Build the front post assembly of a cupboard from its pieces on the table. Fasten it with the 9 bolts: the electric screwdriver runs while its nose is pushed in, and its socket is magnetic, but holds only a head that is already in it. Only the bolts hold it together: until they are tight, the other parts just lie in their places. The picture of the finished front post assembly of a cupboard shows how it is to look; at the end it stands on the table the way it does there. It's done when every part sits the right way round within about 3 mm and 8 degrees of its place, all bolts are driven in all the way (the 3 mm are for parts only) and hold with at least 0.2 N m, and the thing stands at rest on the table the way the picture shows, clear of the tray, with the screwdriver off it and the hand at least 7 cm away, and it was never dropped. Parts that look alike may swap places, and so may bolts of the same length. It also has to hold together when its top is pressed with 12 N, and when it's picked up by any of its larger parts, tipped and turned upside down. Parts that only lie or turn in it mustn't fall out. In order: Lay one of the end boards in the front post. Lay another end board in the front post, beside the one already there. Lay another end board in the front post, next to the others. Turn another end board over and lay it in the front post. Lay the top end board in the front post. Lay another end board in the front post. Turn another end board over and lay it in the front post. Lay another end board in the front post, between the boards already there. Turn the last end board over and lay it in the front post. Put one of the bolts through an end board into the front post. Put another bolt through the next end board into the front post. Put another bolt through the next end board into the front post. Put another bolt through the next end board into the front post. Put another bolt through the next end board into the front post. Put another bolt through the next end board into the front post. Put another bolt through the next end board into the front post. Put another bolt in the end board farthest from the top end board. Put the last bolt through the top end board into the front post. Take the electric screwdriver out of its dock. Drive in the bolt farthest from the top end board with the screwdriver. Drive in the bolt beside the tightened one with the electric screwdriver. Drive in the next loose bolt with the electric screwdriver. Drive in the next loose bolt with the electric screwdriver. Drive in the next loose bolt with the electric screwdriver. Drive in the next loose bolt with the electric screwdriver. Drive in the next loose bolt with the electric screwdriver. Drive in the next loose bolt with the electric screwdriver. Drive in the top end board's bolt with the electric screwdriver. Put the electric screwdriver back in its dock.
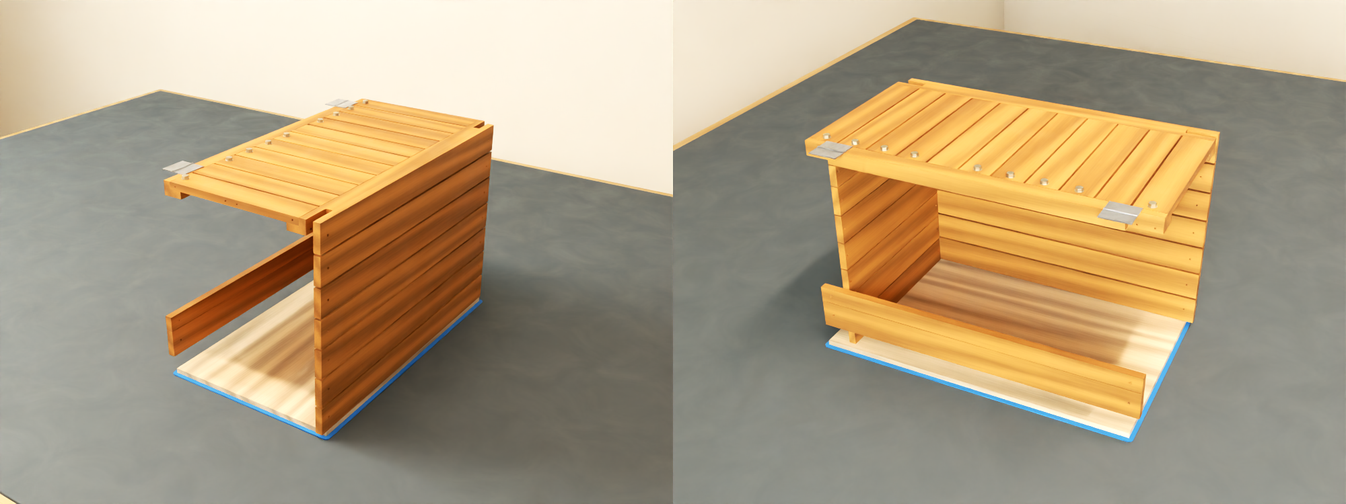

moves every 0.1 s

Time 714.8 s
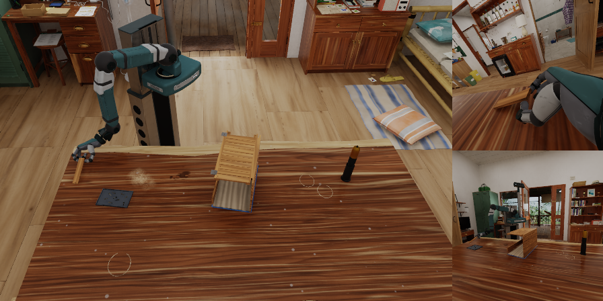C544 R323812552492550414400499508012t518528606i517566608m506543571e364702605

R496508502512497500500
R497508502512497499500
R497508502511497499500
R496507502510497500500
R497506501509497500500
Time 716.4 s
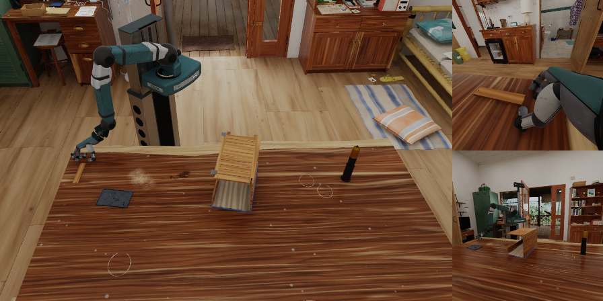C544 R321818559497570428400500504028t516517607i516576608m506543574e363698609

hold
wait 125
R500499500501499500500
R500496500504498501500
R500494499507496501500
R500496499511494501500
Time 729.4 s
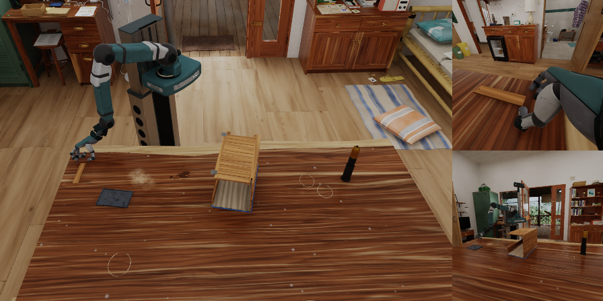C544 R321817559500575433400499499028t516517607i516576608m506543574e363695609

R499497498513492502500
R499497498514490502500
R500496498515489501500
R501496499515489501500
R500496499514488501500
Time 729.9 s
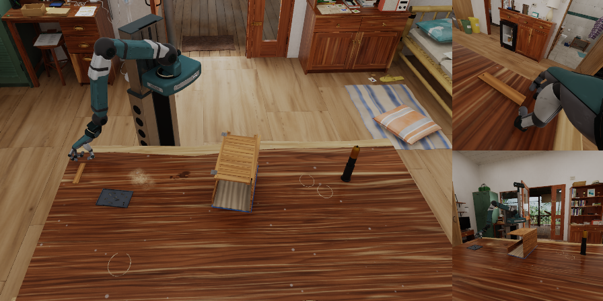C544 R321816559508590456402499480028t516517607i516576608m506543574e366688611

R500498498514488501500
R500498498514488500500
R500497498514487500500
R500497498513487500500i500501500
R499497497512487500500
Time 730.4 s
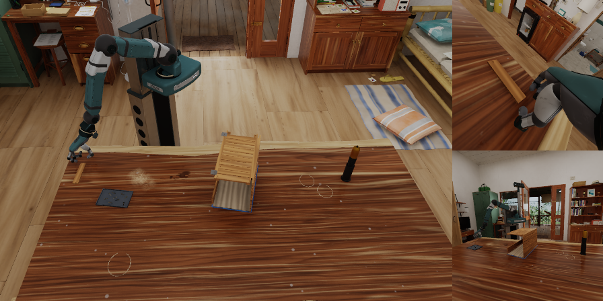C544 R321815559515597483409507458028t516517607i516577608m506543574e367685611

R499498497511488500500
R500498498509490499500
R501501499507492499500
R500504499505494500500
R500508500
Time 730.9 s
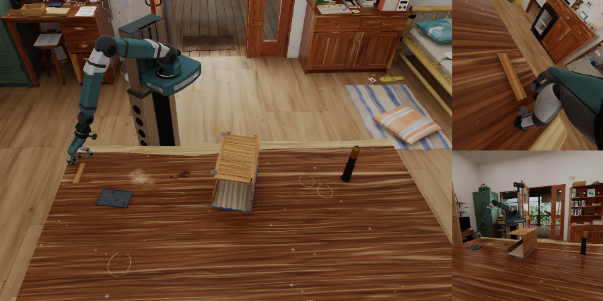C544 R321816559518598499417514446028t516517607i516577608m506543574e368686611

R500511500501499500500
R505511500500499500500
R513506501500498500500
R521502501500497500500
R527501500500496500500
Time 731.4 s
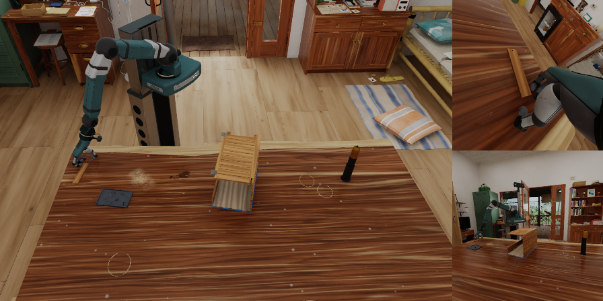C544 R327820559518598500419515443028t516517607i516577608m506543574e368687609

R530501498500496500500
R531499495500495500500
R529497494500495500500
R524498493500496500500
R513500493500497500500
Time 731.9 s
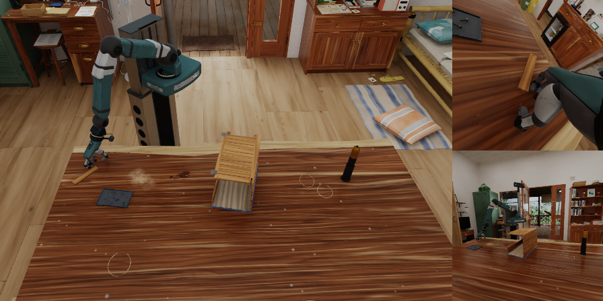C544 R341819557517598501424514436028t516517607i516577608m506543574e375683605

R498500496499500501500
R488499497497501503500
R485499494495500506500
R484500490492499508500
R483500487491499510500
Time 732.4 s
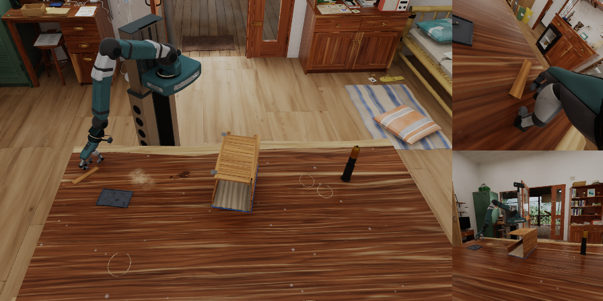C544 R334819553508599492424501435028t516517607i516577608m506543574e373686605

R484500486491498510500
R486500488492498510500
R488500490493499508500
R490500492494500506500
R496499492496499504500
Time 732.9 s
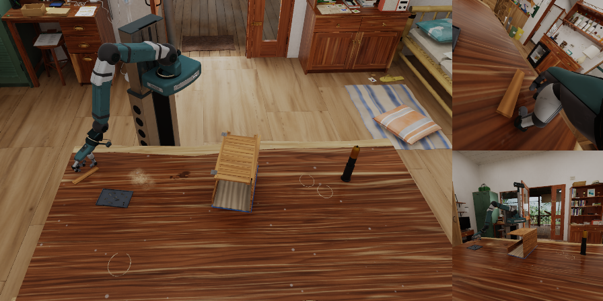C544 R327819546494598480427482435028t516517607i516577608m506543574e371691604

R507500492498498502500
R516501489500496501500
R521502486500495500500
R523501482500495500500
R523500479500494500500
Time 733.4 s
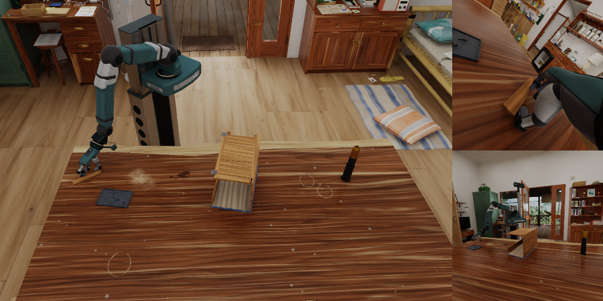C544 R336819539494598479432481429028t516517607i516577608m506543574e375692600

R522499476500494500500
R519499473500494500500
R516499471500495500500
R512500470500495500500
R508501469500496500500
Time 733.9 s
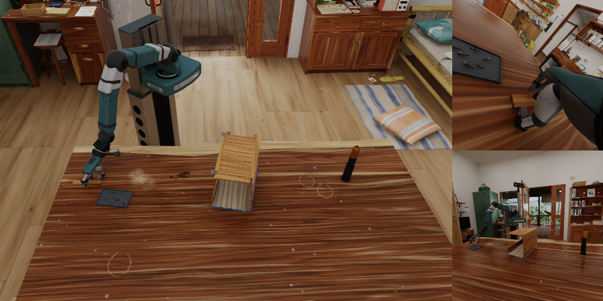C544 R344819524496598479440481422028t516517607i516577608m506543574e381695595

R505500467499497500500
R500499466499498500500
R496499466500498500500
R492500468
R489499472
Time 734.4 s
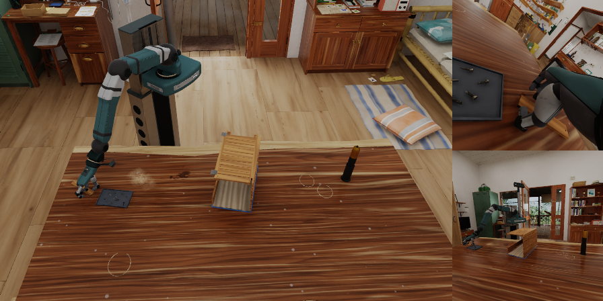C544 R341819506497598479443481420028t516517607i516577608m506543574e383704591

R488498477
R489498483
R490499492500501499500
R491500503501504497500
R491501512501506495500
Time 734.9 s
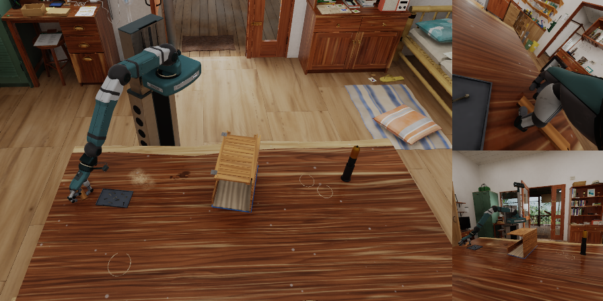C544 R336819502500598480439484422028t516517607i516577608m506543574e382709590

R490501516502507494500
R490501516502507493500
R490502516503507493500
R490502516503507494500
R490501516502507494500
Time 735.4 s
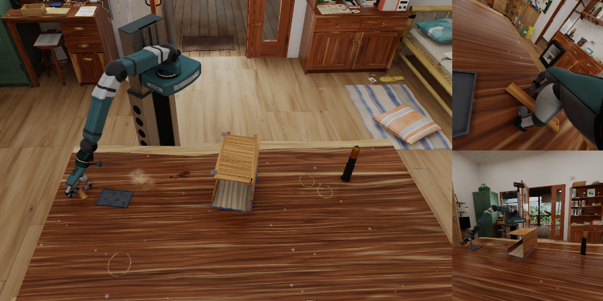C544 R331820511509598483428495431028t516517607i516577608m506543574e378707593

R492502514502507494500
R494504510502505496500
R496504506501502498500
hold
Rt500499500
R500501500500500500500
hold
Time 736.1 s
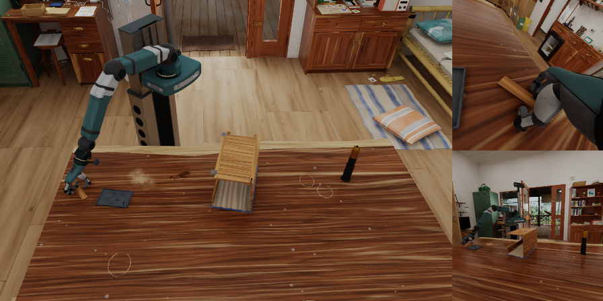C544 R329821514513598484424500435028t517517607i516577608m506543574e376706594

hold
hold
hold
Rt499499501
hold
hold
hold
Rt498499500
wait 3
Rt499498500
hold
hold
Rt500502500i501495500
R501502501t501511500i501488500
Rt501511500i501488500
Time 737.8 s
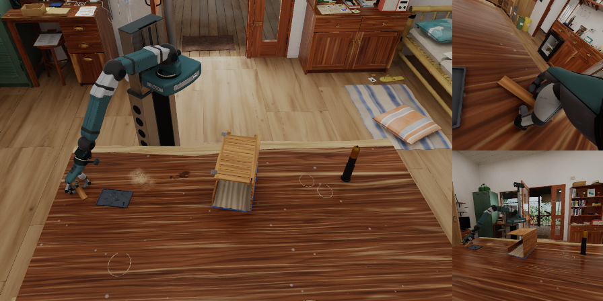C544 R329821515513598484424500436020t516522607i517569608m506543574e376706594

Rt501511500i501490500
hold
Rt500501500i500499499
Rt499494499i500498498m500500499
Rt499496498i501495497m500500497
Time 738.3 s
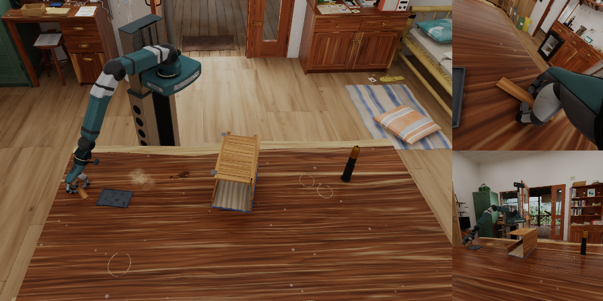C544 R329821515513598484424500435014t517524606i518564607m506543574e376706594

Rt500499499
Rm500500497
Rt501505500i501496500m500500497
Rm500500497
Rt501505499i501494499m500500497
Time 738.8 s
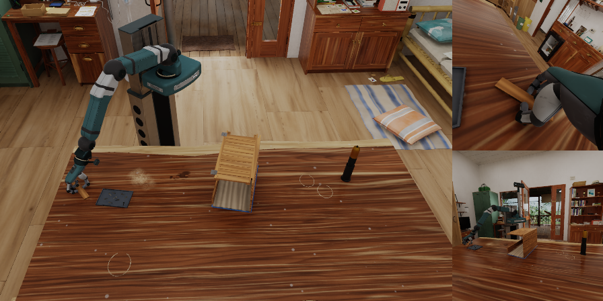C544 R329821515513598484424500435012t517526607i518563608m506543568e376706594

Rt500503498m500500497
Ri501493497m500500497
Rm500500497
hold
Rm500501498
hold
Rm500501499
Rm500501499
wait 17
R500500499
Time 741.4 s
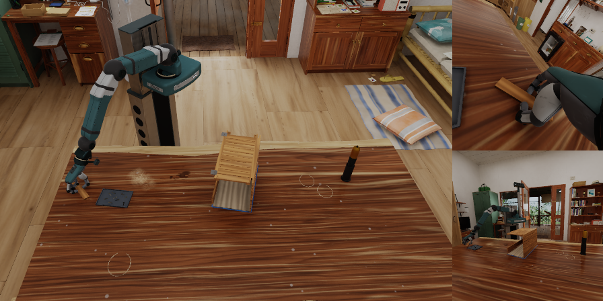C544 R329821515513598484424500435013t518526607i518563608m506545562e376706594

R500498500
R500495500
R500492501
R500487501t500502499
R500483502
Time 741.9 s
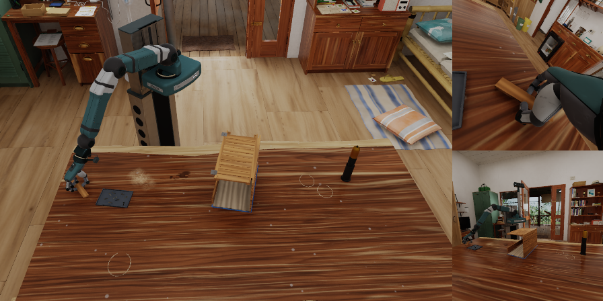C544 R329817515513598484424500435013t518526607i518563608m506545562e377703595

R500478507500501500500
R499474514499503499500t499503498
R500472524499504499500
R501472532499505499500
R503470537499505499500
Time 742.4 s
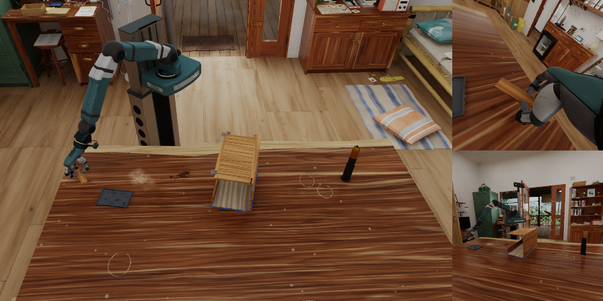C544 R330802526513597481420499441013t518526607i518563608m506545562e378687601

R505469539499505498500
R506469539499506498500
R506470538499506498500
R506470535499505498500
R505470533499505499500
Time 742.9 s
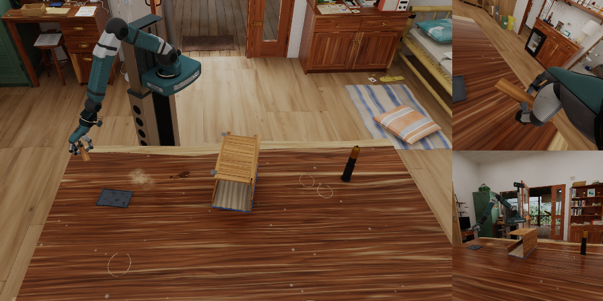C544 R334786546513596477414499449013t518526607i518563608m506545562e382667614

R505469533499506499500
R506468534499506498500
R508467535499506498500
R510468534499506498500
R510470534499506499500
